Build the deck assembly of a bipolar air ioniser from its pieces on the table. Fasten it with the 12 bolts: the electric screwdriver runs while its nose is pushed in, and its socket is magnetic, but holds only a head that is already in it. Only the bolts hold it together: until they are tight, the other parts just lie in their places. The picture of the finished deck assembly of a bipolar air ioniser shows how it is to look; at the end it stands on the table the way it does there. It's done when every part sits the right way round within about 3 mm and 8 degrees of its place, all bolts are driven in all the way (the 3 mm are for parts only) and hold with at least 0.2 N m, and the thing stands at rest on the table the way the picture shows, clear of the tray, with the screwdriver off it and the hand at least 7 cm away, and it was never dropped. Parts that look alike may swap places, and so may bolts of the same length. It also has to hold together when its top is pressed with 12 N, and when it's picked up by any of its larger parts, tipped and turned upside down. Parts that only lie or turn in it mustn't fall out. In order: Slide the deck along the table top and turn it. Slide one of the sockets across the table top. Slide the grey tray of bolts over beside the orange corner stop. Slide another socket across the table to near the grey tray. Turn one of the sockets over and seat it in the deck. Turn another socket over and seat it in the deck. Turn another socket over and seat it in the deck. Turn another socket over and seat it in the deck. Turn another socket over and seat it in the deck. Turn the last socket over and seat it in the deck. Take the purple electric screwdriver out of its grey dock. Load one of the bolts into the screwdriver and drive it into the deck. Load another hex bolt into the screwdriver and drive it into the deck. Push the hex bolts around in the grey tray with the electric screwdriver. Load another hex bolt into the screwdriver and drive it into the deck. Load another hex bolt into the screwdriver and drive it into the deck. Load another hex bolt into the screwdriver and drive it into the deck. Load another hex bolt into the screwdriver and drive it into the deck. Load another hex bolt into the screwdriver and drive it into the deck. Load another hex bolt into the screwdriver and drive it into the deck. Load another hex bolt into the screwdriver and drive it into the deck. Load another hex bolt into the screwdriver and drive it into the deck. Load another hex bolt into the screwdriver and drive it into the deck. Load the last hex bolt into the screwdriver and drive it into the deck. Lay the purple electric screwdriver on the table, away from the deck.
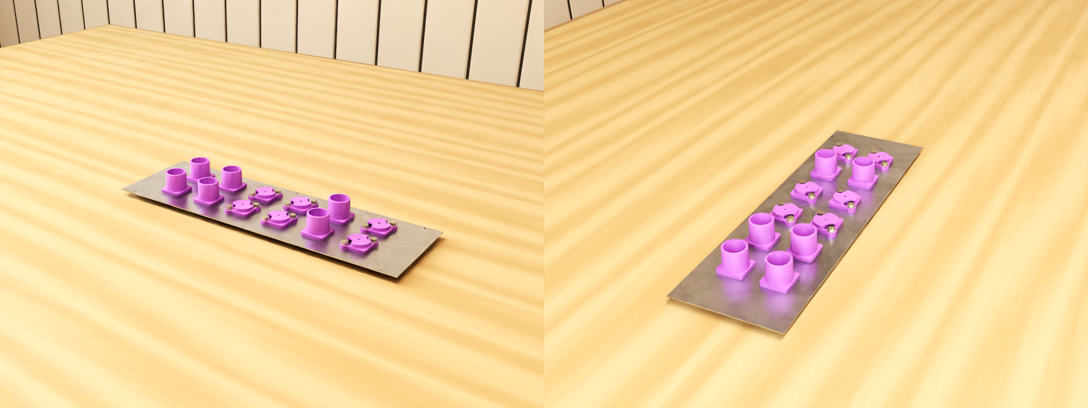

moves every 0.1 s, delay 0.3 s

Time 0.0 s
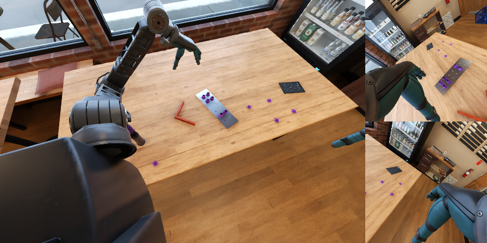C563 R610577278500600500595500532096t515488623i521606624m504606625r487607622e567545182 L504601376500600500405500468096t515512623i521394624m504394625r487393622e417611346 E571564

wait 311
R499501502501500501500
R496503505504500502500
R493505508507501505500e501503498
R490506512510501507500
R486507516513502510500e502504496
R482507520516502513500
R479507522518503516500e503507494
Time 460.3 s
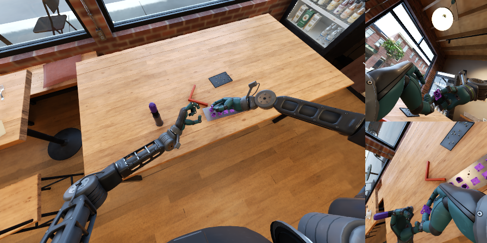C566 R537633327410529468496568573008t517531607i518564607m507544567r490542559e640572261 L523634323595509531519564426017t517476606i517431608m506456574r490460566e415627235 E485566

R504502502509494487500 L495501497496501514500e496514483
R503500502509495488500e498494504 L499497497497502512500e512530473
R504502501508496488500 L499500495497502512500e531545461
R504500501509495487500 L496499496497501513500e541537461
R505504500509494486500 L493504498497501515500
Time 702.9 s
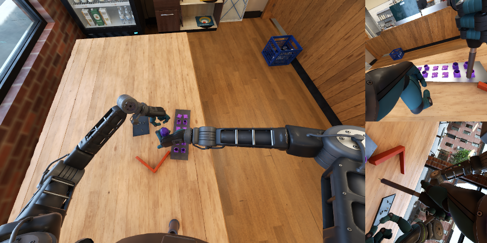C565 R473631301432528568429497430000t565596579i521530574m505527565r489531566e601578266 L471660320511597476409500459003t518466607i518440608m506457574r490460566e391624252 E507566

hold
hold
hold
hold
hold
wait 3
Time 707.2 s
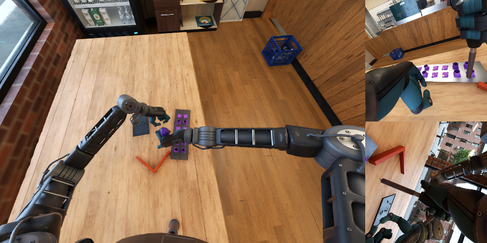C565 R473631301432528568429497430000t565596579i521530574m505527565r489531566e601578266 L471660320511597476409500459003t518466607i518440608m506457574r490460566e391624252 E507566

hold
hold
hold
hold
hold
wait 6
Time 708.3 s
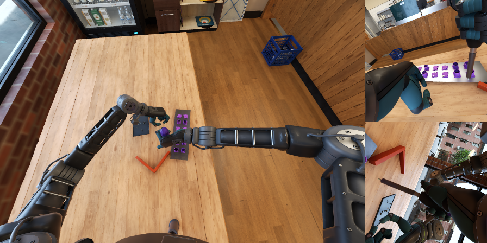C565 R473631301432528568429497430000t565596579i521530574m505527565r489531566e601578266 L471660320511597476409500459003t518466607i518440608m506457574r490460566e391624252 E507566

hold
hold
hold
hold
hold
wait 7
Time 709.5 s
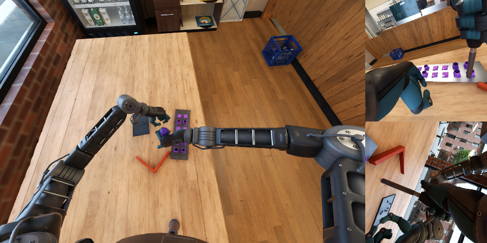C565 R473631301432528568429497430000t565596579i521530574m505527565r489531566e601578266 L471660320511597476409500459003t518466607i518440608m506457574r490460566e391624252 E507566

hold
hold
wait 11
R503500503
R512500511
R520499519
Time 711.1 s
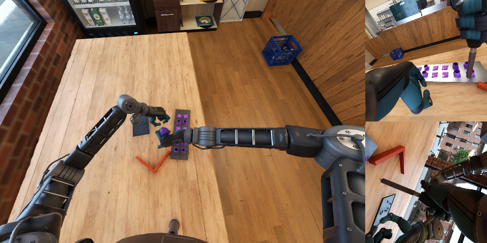C565 R473631301432528568429497430000t565596579i521530574m505527565r489531566e601578266 L471660320511597476409500459003t518466607i518440608m506457574r490460566e391624252 E507566

R524499522
R523501521
R519506518
R514511513
R507516507
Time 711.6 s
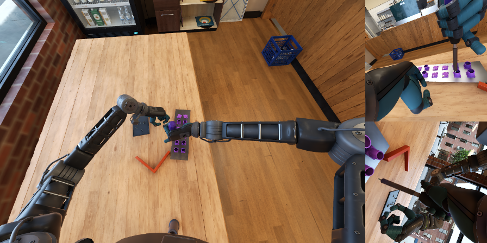C566 R482631310432528567429497429000t565596579i521530574m505527565r489531566e601566268 L471659320511597476409500458003t518466607i518440608m506457574r490460566e390624251 E507566

R501517502e498514501
R499510499 Le500499500
hold
hold
hold
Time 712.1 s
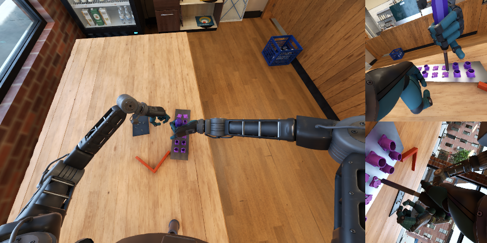C566 R485637313432528567429497429000t565596579i521530574m505527565r489531566e600568269 L470658320511597476409500458003t518466607i518440608m506457574r490460566e390623252 E507566

hold
hold
hold
hold
hold
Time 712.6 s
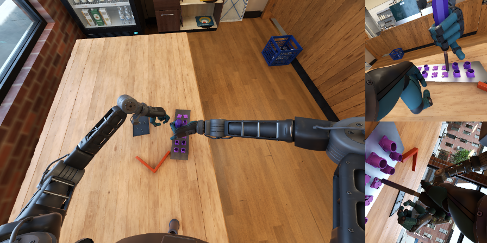C565 R486638313432528568429497430000t565596579i521530574m505527565r489531566e600569268 L471660320511597476409500459003t518466607i518440608m506457574r490460566e391624252 E507566

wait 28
R500500501
R501501501
R500501501
R499501500
R499500499
R501500499
R502500500
R502500501
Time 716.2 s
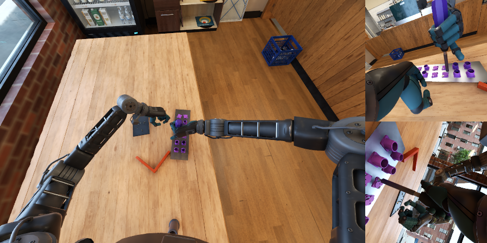C565 R486639314432528568429497430000t565596579i521530574m505527565r489531566e600569268 L471660320511597476409500459003t518466607i518440608m506457574r490460566e391624252 E507566

R501500502
R499501502
R498500501
R498500499
R500499498
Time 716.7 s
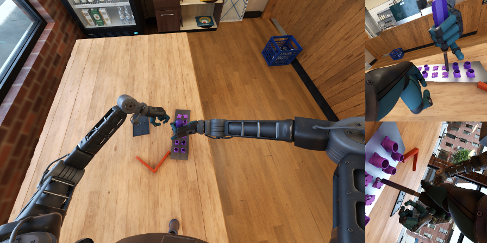C565 R487639314432528568429497430000t565596579i521530574m505527565r489531566e600569268 L471660320511597476409500459003t518466607i518440608m506457574r490460566e391624252 E507566

R502499498
R502500500
R501500501r500502495
R500500502
R499500502
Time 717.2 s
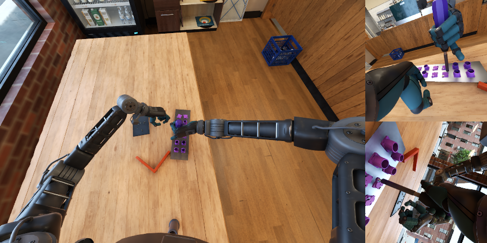C565 R487639314432528568429498430000t565596579i521530574m505527565r489531566e600569268 L471660320511597476409500459003t518466607i518440608m506457574r490460566e391624252 E507566

R499500500
R499499499
R500499499
hold
R501500500
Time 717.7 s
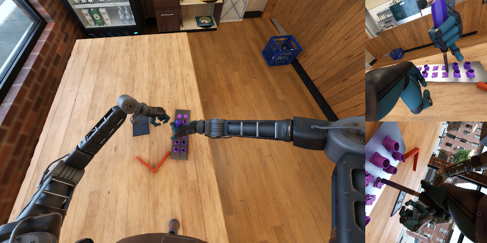C565 R486640314432528568429497430000t565596579i521530573m505527565r489531566e599569268 L471660320511597476409500459003t518466607i518440608m506457574r490460566e391624252 E507566

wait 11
R500500500
R500501500
R500501500
R500501500
hold
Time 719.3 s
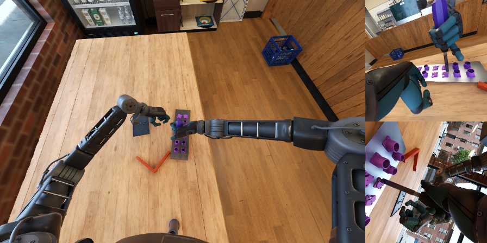C565 R486640314432528568429497430000t565596579i521530573m505527565r489531566e600570268 L471660320511597476409500459003t518466607i518440608m506457574r490460566e391624252 E507566

R500500499
R501499499
R502499500
R501500501
R500500501
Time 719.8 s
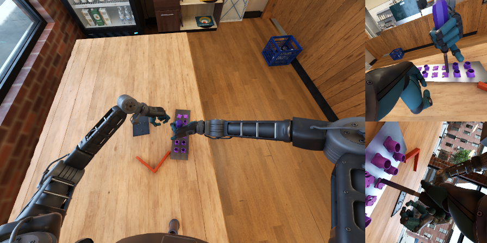C565 R486640314432527568429498430000t565596579i521530573m505527565r489531566e600570268 L471660320511597476409500459003t518466607i518440608m506457574r490460566e391624252 E507566

R499500500
R498500500
R499500499
hold
R501500499
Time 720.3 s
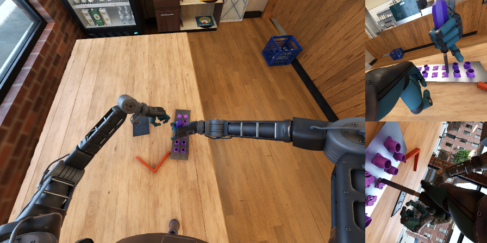C565 R486640314432527568429497430000t565596579i521530573m505527564r489531566e599570268 L471660320511597476409500459003t518466607i518440608m506457574r490460566e391624252 E507566

R501500500
R501501501
R500501500r500502495
hold
hold
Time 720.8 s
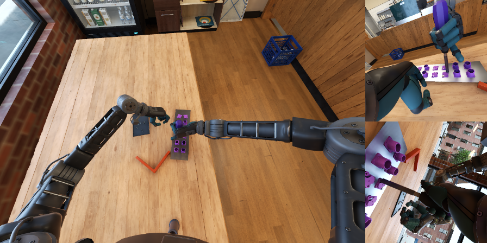C566 R486640314432527568429498429000t565596579i521530573m505527564r489531566e599569269 L471659320511597476409500458003t518466607i518440608m506457574r490460566e390624251 E507566

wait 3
R500500500
hold
R499499499
R500499499
R501499498
R502499499
R502499501
R501499502
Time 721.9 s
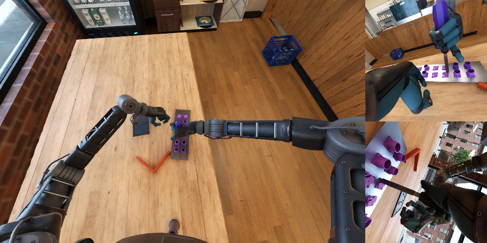C566 R486640314432528568429498429000t565596579i521530573m505527564r489531566e599569269 L471659320511597476409500458003t518466607i518440608m506457574r490460566e390624251 E507566

R499500502
R498500501
R498499499
R500499498
R501500498
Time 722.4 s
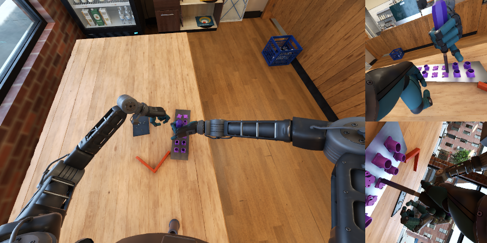C565 R486641314432528568429497430000t565596579i521530573m505527564r489531566e599570268 L471660320511597476409500459003t518466607i518440608m506457574r490460566e391624252 E507566

R501500500
R501501501
hold
R500500500
hold
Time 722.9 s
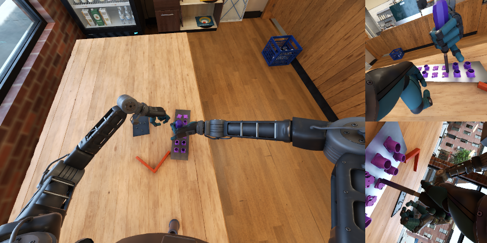C566 R486640314432528568429498429000t565596579i521530573m505527564r489531566e599569269 L471659320511597476409500458003t518466607i518440608m506457574r490460566e390624251 E507566

hold
hold
R500500500
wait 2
R500501500
R500503500
R500504500
R500504500
R500505500
hold
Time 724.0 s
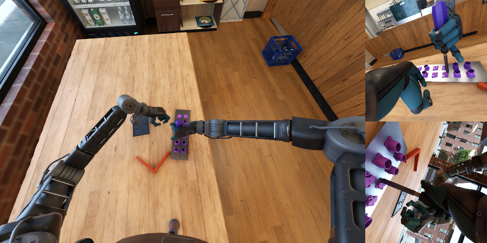C566 R486640314432528567429497429000t564596579i521530573m505527564r489531566e598569269 L471659320511597476409500458003t518466607i518440608m506457574r490460566e390624251 E507566

R500504500
hold
hold
R500504500
hold
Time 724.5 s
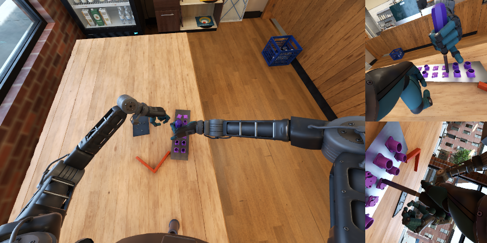C566 R485641314432529567429497429000t564596579i521530573m505527564r489531566e598569270 L471659320511597476409500458003t518466607i518440608m506457574r490460566e390624251 E507566

hold
R500504499
hold
hold
hold
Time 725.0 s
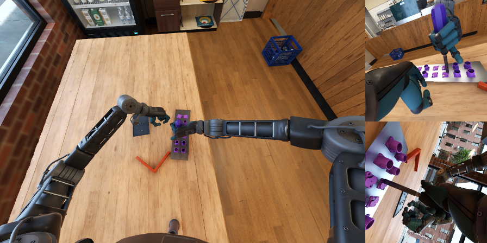C566 R485641314432529567429497429000t564596579i521530573m505527564r489531566e598569270 L471659320511597476409500458003t518466607i518440608m506457574r490460566e390624251 E507566

R501504499
hold
R500504499
hold
R500504499
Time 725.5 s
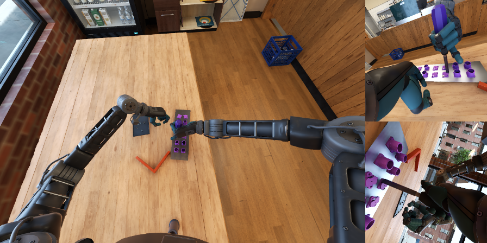C566 R485642314432529567429497429000t564596579i521530573m505527564r489531566e598569270 L471659320511597476409500458003t518466607i518440608m506457574r490460566e390624251 E507566

hold
hold
R501505499
hold
hold
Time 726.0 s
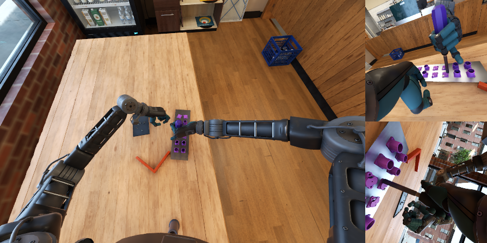C566 R485642314432529567429497429000t564596579i521530573m505527564r489531566e598570270 L471659320511597476409500458003t518466607i518440608m506457574r490460566e390624251 E507566

R500504499
hold
hold
R500505499
hold
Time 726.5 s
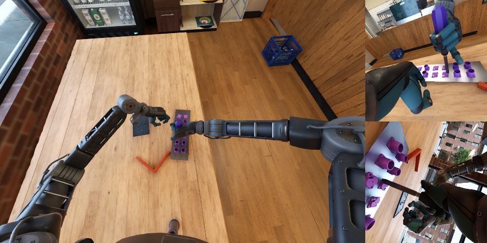C566 R485642314432529567429497429000t564596579i521530573m505527564r489531566e598570270 L471659320511597476409500458003t518466607i518440608m506457574r490460566e390624251 E507566

hold
Ri500500494
hold
hold
Rr500502495
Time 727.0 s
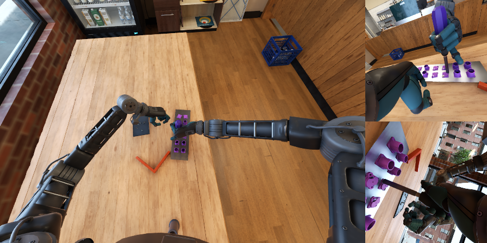C566 R485642314432529567429497429000t564596579i521530573m505527564r489531566e597570270 L471659320511597476409500458003t518466607i518440608m506457574r490460566e390624251 E507566

hold
hold
R501504500r500502494
hold
R501502500
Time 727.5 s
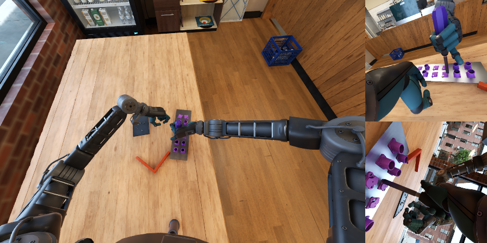C566 R485642314431529567430497429000t565596579i521530573m505527565r489531566e597570270 L471659320511597476409500458003t518466607i518440608m506457574r490460566e390624251 E507566

R501500499
R502499499
R501499499
R501500499
hold
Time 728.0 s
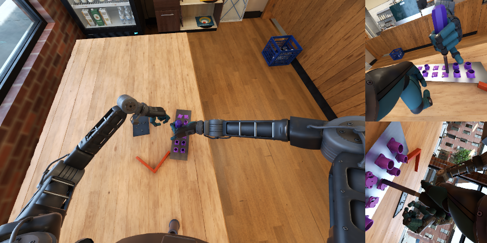C566 R485641314432529567429497429000t564596579i521530573m505527564r489531566e598569270 L471659320511597476409500458003t518466607i518440608m506457574r490460566e390624251 E507566

hold
hold
hold
hold
hold
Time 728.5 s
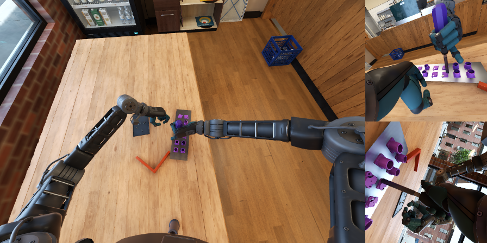C566 R486641314432528567429497429000t564596579i521530573m505527564r489531566e598570269 L471659320511597476409500458003t518466607i518440608m506457574r490460566e390624251 E507566

hold
hold
hold
hold
hold
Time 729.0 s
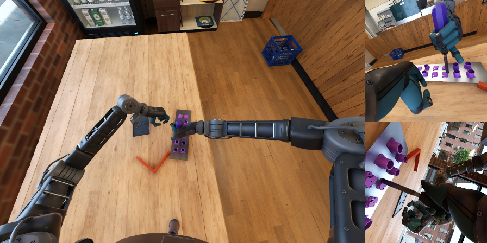C566 R486641314432528567429497429000t564596579i521530573m505527564r489531566e598570269 L471659320511597476409500458003t518466607i518440608m506457574r490460566e390624251 E507566

hold
hold
hold
hold
hold
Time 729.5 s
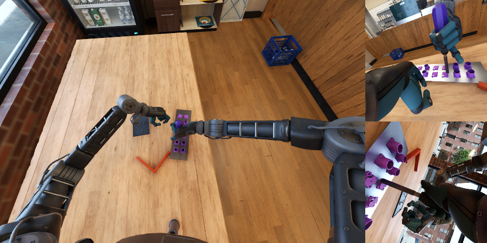C566 R486641314432528567429497429000t564596579i521530573m505527564r489531566e598570269 L471659320511597476409500458003t518466607i518440608m506457574r490460566e390624251 E507566

L497500500499497499500
R500500500 L488499502497490497500
L479498504495484495500
R500500499 L474497505493481494500
R501500501499500500500 L473498506493480494500
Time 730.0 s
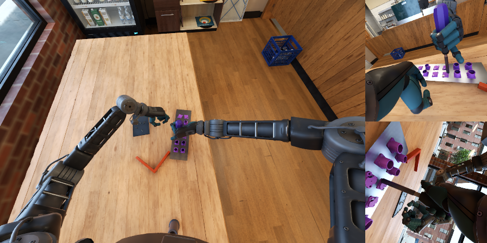C566 R486641314432528567429497429000t564596579i521530573m505527564r489531566e598570269 L468659321514596475412501452003t518466607i518440608m506457574r490460566e389623249 E507566

R502501506494500500500 L473499505494479495500
R502502510490500500500 L472500504494479496500
R501503514486500501500 L471500504495478498500
R502504516484500501500e483493509 L473501504497478502500
R502504516484500501500 L476504503499480506500
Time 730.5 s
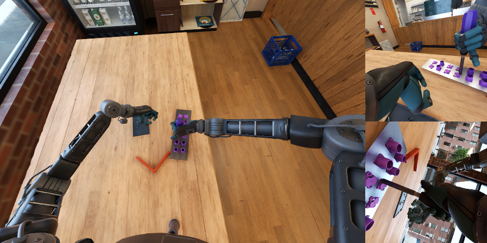C565 R487642316432533566429491430000t565596579i521530573m505527564r489531566e596568270 L455658323534590473436501423003t518466607i518440608m506457574r490460566e380622240 E507566

R502504515485500500500 L478507504500481510500
R502502512488500500500 L479510504501482513500
R502499508492500500500 L480512505502483514500
R503495503 L481515504502483514500
R503489500 L482517503502483514500
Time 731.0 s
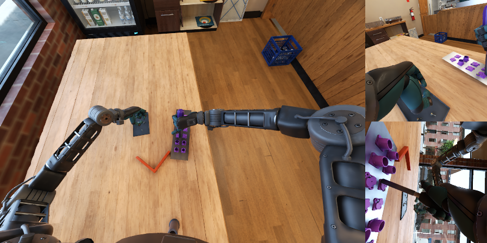C565 R488646324431547555429472435000t565596579i521530573m505527564r489531566e587566274 L441662326530594484470494405003t518466607i518440608m506457574r490460566e374619232 E507566

R502482499504501499500 L483516503501485513500
R499477496509500498500 L486513503501488510500
R497476491512499498500 L492507503501493506500
R496478486514499498500
R496482483514500498500 L500500500
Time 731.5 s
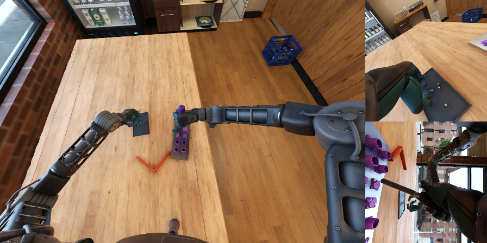C565 R488639324432546557429475434000t565596579i521530573m505527564r489531566e589560273 L431670328511599493500493400003t518466607i518440608m506457574r490460566e376622230 E507566

R496484483514500498500
R496486484512499498500
R497489487510499498500
R498493492
hold
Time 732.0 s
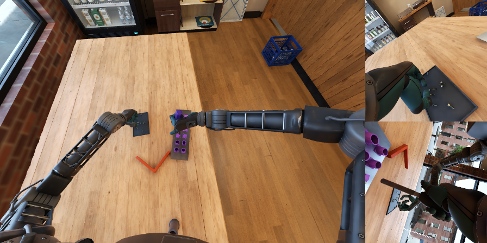C565 R486629316433532566429495430000t565596579i521530573m505527564r489531566e599558268 L431670328509599493502493400003t518466607i518440608m506457574r490460566e377622230 E507566

hold
R500500501
hold
hold
hold
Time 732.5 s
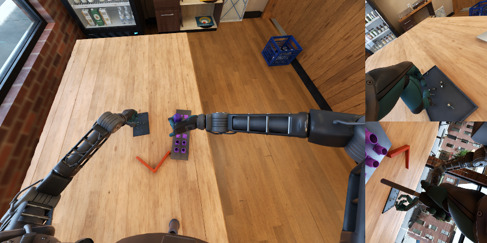C565 R486627314432530567429499429000t565596579i521530573m505527564r489531566e601559267 L431670328509599493502493400003t518466607i518440608m506457574r490460566e377622230 E507566

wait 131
L498499500500501499500
L488494497499506494500
L477488493499513488500
L470483492499516484500e469466485
L469480492499517482500
L469480493500518483500
L467480493501520486500e492486492
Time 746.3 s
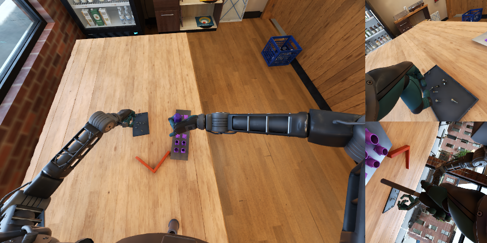C565 R485627314432530567429499429000t565596579i521530573m505527564r489531566e600559267 L423666326522597489485493401003t518466607i518440608m506457574r490460566e367612226 E507566

L466482492503521492500
L468485491506521499500
L472491491509520507500
L475496491510518512500
L477500492511516515500
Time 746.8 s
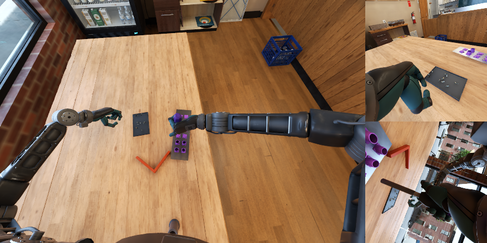C565 R486627314432530567429499429000t565596579i521530573m505527564r489531566e601559267 L408656321536592482453501412003t518466607i518440608m506457574r490460566e362604222 E507566

L477503493511516515500
L479505493510515513500
L482505493509512511500
L489504495505507507500
L496502499502503503500
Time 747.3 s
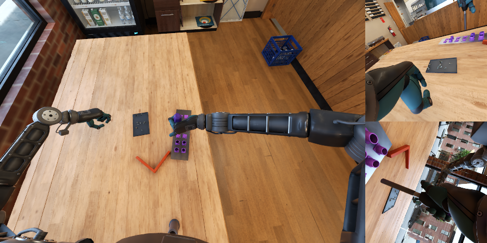C565 R486627314432530567429499429000t565596579i521530573m505527564r489531566e601559267 L393656318509599494427502432003t518466607i518440608m506457574r490460566e360601217 E507566

hold
hold
hold
hold
hold
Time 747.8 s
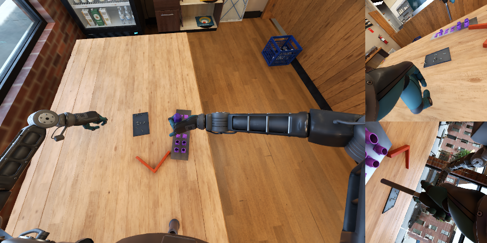C565 R486627314432530567429499429000t565596579i521530573m505527564r489531566e601559267 L389657317500600501421500439003t518466607i518440608m506457574r490460566e360601215 E507566

hold
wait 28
R497500501500501499500
R484501507500502499500
R468502513500503500500
R456503518500505500500 L499499500
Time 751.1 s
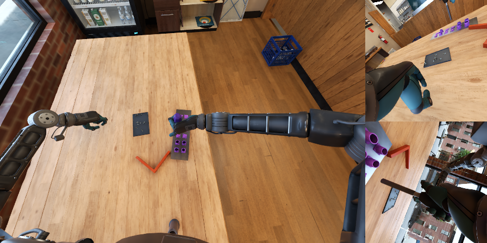C565 R485627314433530568429499430000t565596579i521530573m505527564r489531566e600559267 L389657316500600500421500439003t518466607i518440608m506457574r490460566e360601215 E507566

R451504519500505500500
R450503519500505500500e465532513
R450503521500506500500
R450504522499506500500
R449503522499505500500
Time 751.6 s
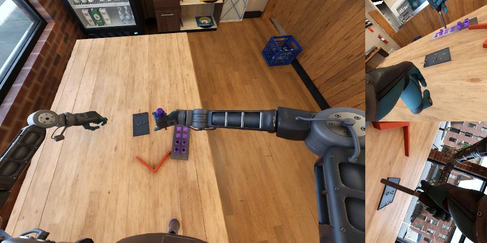C565 R463629324438529573424499435000t565596579i521530573m505527564r489531566e585572275 L389657316500600500421500439003t518466607i518440608m506457574r490460566e360601215 E507566

R449502521500505499500
R451504519500506499500e450523500
R460508516500505500500
R471513512500504500500
R485515507e478514494
